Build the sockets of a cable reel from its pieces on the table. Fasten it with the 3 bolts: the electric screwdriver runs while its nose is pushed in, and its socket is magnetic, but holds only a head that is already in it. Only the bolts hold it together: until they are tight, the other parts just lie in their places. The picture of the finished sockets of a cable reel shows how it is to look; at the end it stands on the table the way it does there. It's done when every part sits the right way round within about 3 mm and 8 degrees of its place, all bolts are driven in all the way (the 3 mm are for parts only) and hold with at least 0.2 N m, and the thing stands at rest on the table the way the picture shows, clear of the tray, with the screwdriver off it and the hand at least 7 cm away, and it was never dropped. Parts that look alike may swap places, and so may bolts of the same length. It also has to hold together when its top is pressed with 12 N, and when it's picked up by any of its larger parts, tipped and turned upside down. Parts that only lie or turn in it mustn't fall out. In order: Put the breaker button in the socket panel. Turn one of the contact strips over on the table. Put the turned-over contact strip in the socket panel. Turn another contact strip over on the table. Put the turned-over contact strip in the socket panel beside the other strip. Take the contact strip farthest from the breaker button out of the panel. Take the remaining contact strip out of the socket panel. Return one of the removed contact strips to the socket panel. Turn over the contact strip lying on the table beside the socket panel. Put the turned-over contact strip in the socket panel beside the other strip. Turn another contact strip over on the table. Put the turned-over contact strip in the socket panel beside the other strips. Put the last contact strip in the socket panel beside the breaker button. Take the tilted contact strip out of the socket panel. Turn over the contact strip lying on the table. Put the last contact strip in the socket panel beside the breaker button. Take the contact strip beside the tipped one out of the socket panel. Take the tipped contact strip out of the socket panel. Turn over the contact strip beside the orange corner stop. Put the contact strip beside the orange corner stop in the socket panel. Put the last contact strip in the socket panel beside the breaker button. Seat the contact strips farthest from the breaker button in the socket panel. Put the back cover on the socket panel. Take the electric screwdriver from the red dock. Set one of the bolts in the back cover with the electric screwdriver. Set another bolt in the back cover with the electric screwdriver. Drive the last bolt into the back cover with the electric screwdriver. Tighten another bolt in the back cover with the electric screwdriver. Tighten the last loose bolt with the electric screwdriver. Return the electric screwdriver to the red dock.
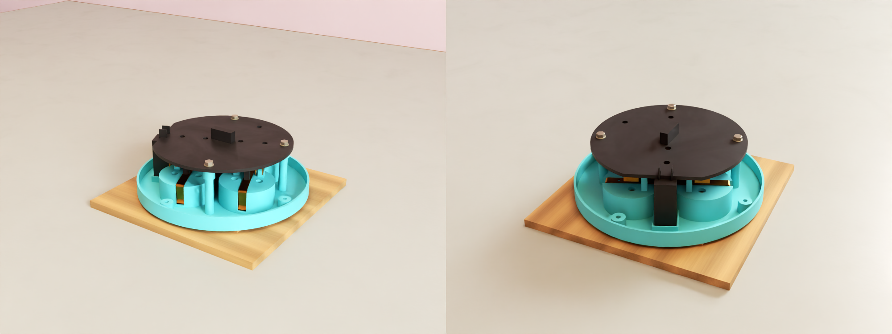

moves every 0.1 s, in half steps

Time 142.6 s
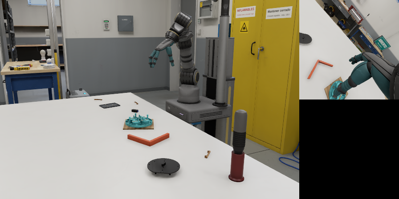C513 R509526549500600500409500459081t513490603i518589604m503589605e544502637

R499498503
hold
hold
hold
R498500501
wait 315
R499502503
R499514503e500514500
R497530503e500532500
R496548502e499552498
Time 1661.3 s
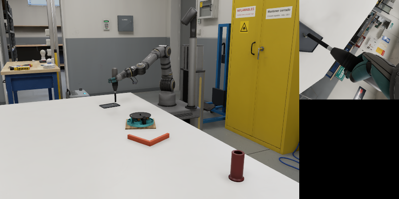C513 R432565676409530527471501404000t513538601i517543603m504532601e523523751

R478504505
R471510503497500499500m500500501
R471516503
R479518502
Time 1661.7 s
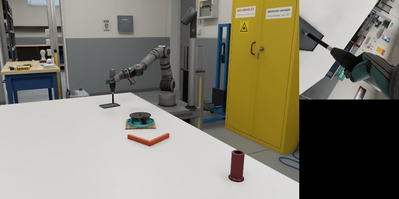C513 R428567676409530527471500404000t514538601i517543603m504532601e521524750

R488516503499500498500
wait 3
R499498503
hold
hold
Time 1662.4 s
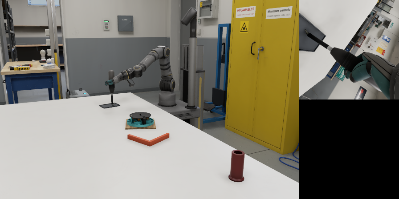C513 R427569676409530527471500404000t514538601i517543603m504532601e520524748

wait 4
R501500502
R501502502
R501504502
R501504502
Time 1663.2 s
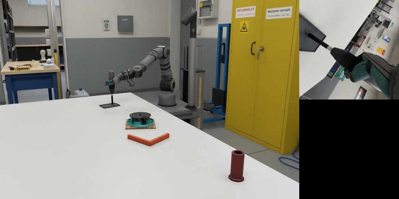C513 R427569676409530527471500404000t514538601i517543603m504532601e520524748

R499504503
hold
hold
R501502502499502498500
R504500505499512498500
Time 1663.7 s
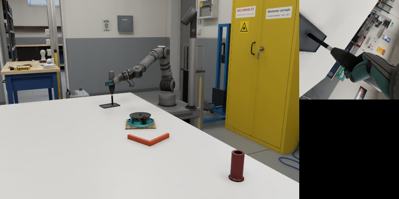C513 R427570677409531527471500404000t513538601i517543603m504532601e520524748

R508500510499524498500
R512500514500534500500
R516498517500540500500
R518498517502542499500
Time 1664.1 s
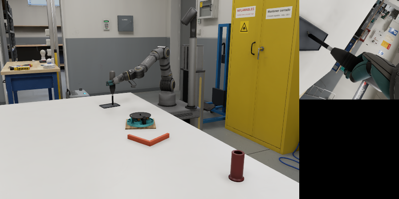C513 R429570679414531542456499410000t514538601i517543603m504532601e520525745

R519498516502542499500
R519498516502542499500
R520498518500544500500
R519498516499544498500m500499500
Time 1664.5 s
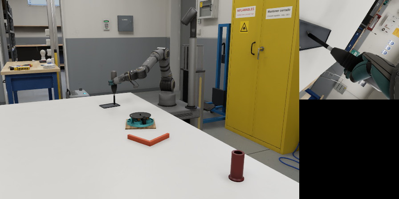C513 R432570683427530561436500423000t514538601i517543603m504532601e519527740

R521498515499544498500
R521498515499542498500
R521498515500540500500
R520498511500530500500i499475483
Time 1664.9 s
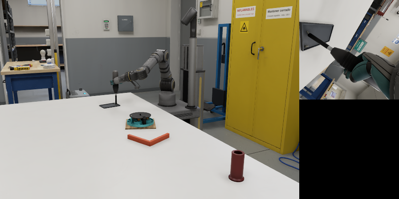C513 R436570686444531577419500441000t514538601i517543603m504532601e518531733

R519498510500518500500
R516498508500508500500
R514498507
hold
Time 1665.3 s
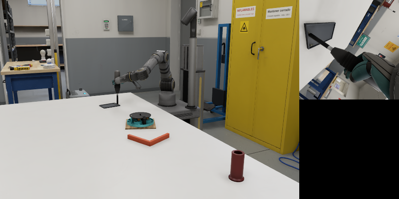C513 R439570687450531581415500448000t514538601i517543603m504532601e518532732

R503498501
R498498501
hold
hold
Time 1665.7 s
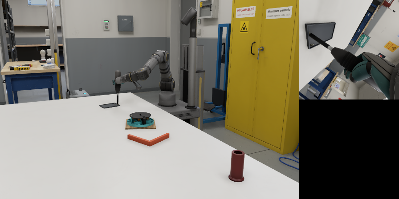C513 R440570687451530581415500448000t514538601i517543603m504532601e518532732

hold
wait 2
Re493500503
hold
hold
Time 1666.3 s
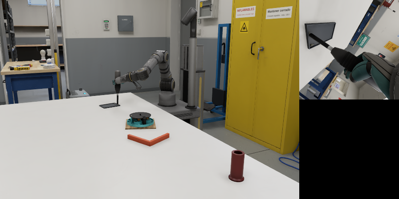C513 R440570687451530581415500448000t514538601i517543603m504532601e517532732

hold
hold
hold
hold
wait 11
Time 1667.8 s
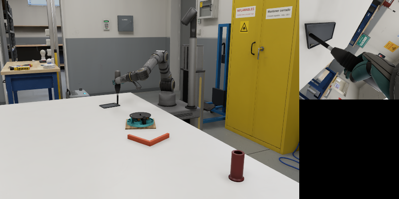C513 R440570687451530581415500448000t514538601i517543603m504532601e517532732

hold
hold
hold
Rm500499499
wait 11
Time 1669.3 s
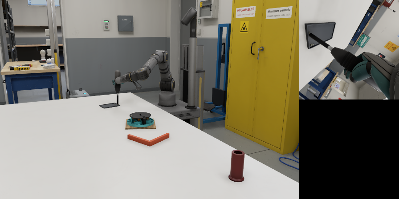C513 R440570687451530581415500448000t513538601i517543603m504532601e517532732

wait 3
R499496503499500498500
R495488504496500495500
R490478508494500490500
R475484523484502476500
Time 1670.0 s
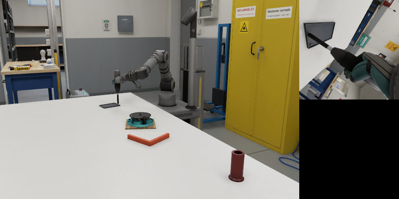C513 R439569687451532581414501448000t513538601i517543603m504532601e517531733

R457500537472502462500
R443516547463504450500
R442526547458504446500
R445534544458504446500
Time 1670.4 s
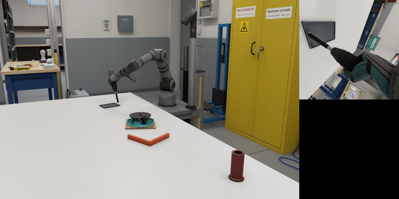C513 R432572694464556575415514449000t513538601i517543603m504532600e514529738

R446540542458504446500
R447546539458504446500
R449550538458502446500m500500501
R453556534457502446500
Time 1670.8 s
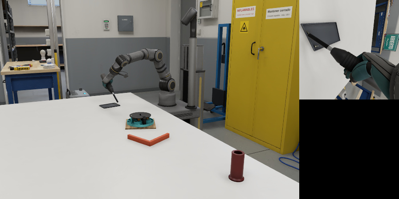C513 R424580700488579560421528446000t513538601i517543603m504532601e506531742

R459560532457504446500
R467564526460504449500
R477564522464504454500
R489554515476502469500
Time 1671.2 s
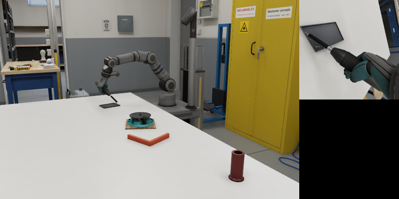C513 R418592704514590541429538440000t513538601i517543603m504532601e495536744

R497538508
R502520504495500493500
R503508501
hold
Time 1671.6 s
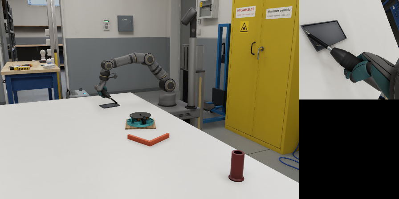C513 R418597704521591536432540438000t513538601i517543603m504532601e492537746

R501498502498500501500
hold
hold
R500496500
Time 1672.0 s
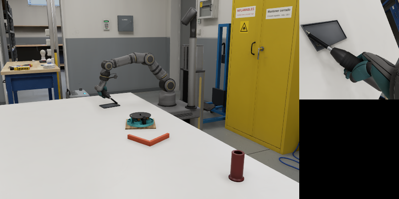C513 R418597704521591536432540438000t513538601i517543603m504532601e492537746

Rm500500499
hold
hold
Rm500500501
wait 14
Rm500501501
hold
hold
hold
hold
hold
R498496501
R495496498501502502500
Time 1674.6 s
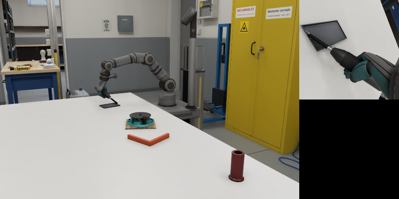C513 R418597704521591536432540438000t513538601i517543603m504532600e492537746

R495500498
R499504498
R504506498498502501500
R509504494
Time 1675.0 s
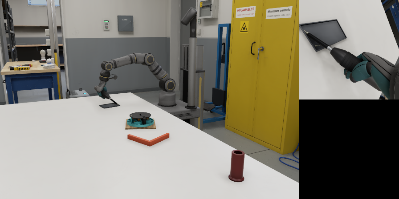C513 R418598704521591536431539439000t513538601i517543603m504532600e492537745

R510502492
R509500490
R509498490
R510496487
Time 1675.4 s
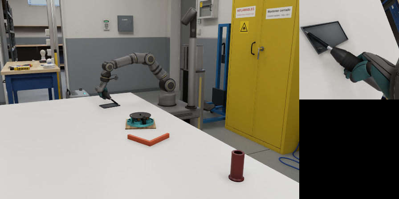C513 R420599702521591535431539439000t513538601i517543603m504532600e493537745

R509496490
hold
Rm500501502
hold
hold
Rt506529482
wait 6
R503496501
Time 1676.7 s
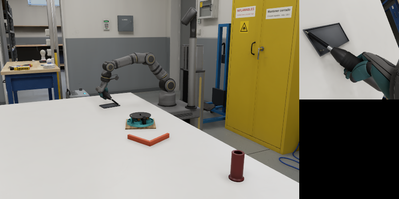C513 R421599701521591535431539439000t514538601i517543603m504531601e493537745

R502496499
R501498497496496506500
R498498496489492511500
R497498497483490516500
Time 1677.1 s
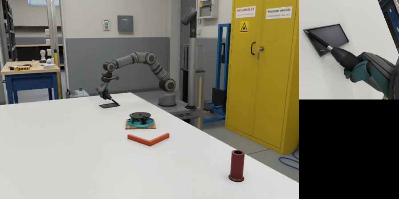C513 R421599701517593533431535437000t514538601i517543603m504531601e495536745

R497498497479488517500
R497500497479488517500
R497500497477488518500
R496498495477488518500
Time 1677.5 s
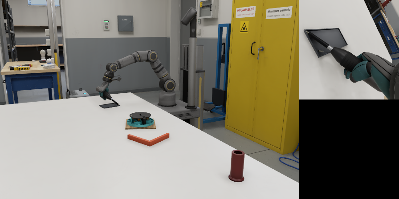C513 R420599699506597522433520429000t514538601i517543603m504531601e498532750

R496498495479488517500
R496498495479486517500
R497498497479486517500
R497498497479488517500m500501501
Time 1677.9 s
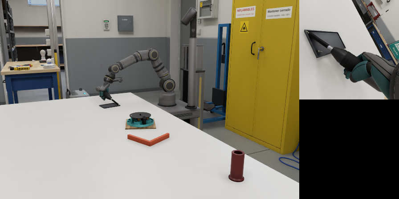C513 R418599698495599509437504422000t514538601i517543603m504531601e500530754

R497498497479488517500
R497498497479488517500
R497496497479488517500
R497496497479488517500
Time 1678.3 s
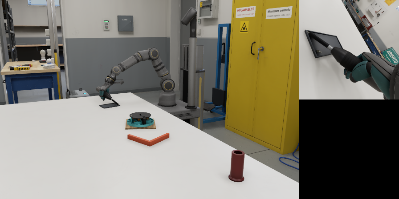C513 R418599697485599497443489419000t514538601i517543603m504531601e501529758

R496496495479488517500
R496498495479488517500
R498496494479486517500
R498496494479486517500
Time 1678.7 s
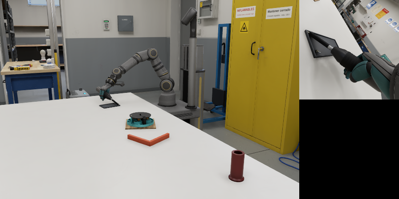C513 R417599695476596483450473417000t514538601i517543603m504531601e499529765

R498496494479486517500
R500496494480488519500
R500494494480488519500
R498492496480486519500
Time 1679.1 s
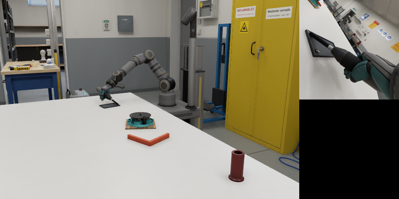C513 R416599694469590471459459419000t514538601i517543603m504531601e493535779

R498492496477486518500
R498494496477486518500
R498494496479488517500
R498494496484490515500
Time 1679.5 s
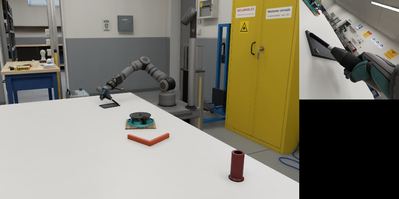C513 R416598693463582457469446422000t514538601i517543603m504531601e485550794

hold
hold
hold
hold
hold
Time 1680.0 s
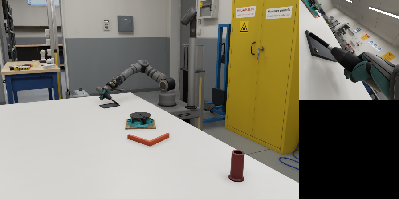C513 R415597692462580454472443423000t514538601i517543603m504531601e483556797

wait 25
R500492500t505528483
R498486501
R498474501
R496464502
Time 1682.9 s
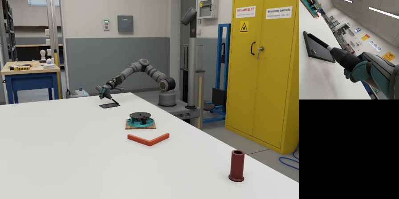C513 R415595692461580454472443423000t514538601i517542603m504531601e484554797

R496462502
R496466502
R498478501
hold
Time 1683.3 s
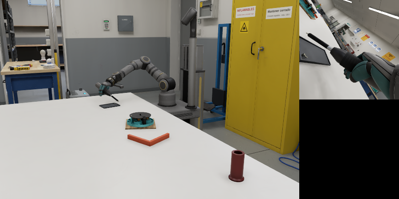C513 R415590692461580454473443423000t513538601i517542603m504531601e486549794

R500494500
hold
hold
R500498500501500497500
hold
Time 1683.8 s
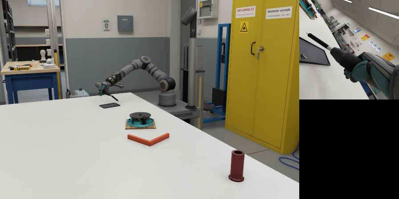C513 R415590692462580454472443423000t513538601i517542603m504531601e486548794

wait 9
R501496502
hold
hold
hold
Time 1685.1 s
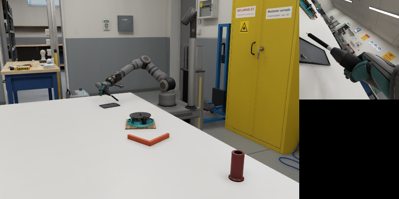C513 R415590692462581455472443423000t513538601i517542603m504531601e487548793

hold
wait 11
Rt505529482
hold
hold
